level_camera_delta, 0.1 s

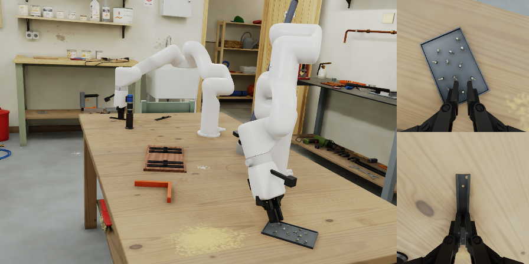R -429 529 2191, 0 100 0, 23 0 97, 7. L 264 510 1000, 32 86 -39, -77 0 -64, 13. Camera 560, 2 27 96, 100 -7 0

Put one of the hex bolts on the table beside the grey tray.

R500500500500500500493 L499505501500501500500
